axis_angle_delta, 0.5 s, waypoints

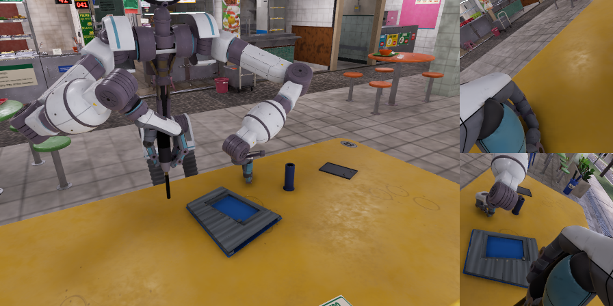R 676 -184 1052, -4 -6 -100, 17 98 -7, 24, tips 21 31 152, 34 73 154, 8 77 155. L 448 225 756, 4 12 -99, 87 -50 -2, 0, tips 24 -49 131, 28 -67 133, 9 -53 87. Base. Camera 1529 -368 1458, -83 38 -42, 43 90 -3

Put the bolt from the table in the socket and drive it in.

right position: 0.0 0.0 0.1; gripper: 0.9; thumb: 0.2 3.0 -0.9; index: -0.3 -1.7 -0.7; middle: 0.0 -1.8 -0.8
left position: 0.0 0.0 -0.3; thumb: 0.0 -0.3 0.0; index: 0.0 0.2 0.0; middle: 0.0 0.0 -0.6
base: 0.0 0.0 0.0
